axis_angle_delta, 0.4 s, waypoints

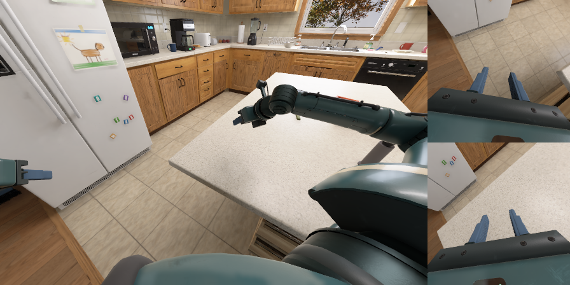R 496 -368 121, 73 1 -68, -4 -100 -5, 45. L 492 248 134, 63 -10 -77, -17 -99 0, 45. Base. Head -28 39. Camera 105 -40 413, 69 -36 -63, -46 -89 0

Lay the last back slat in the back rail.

right position: 0.1 -16.1 -1.8; rotation: 0.13 -0.42 -0.90 18.7
left position: 0.0 0.0 0.0
base: 0.0 0.0 0.0
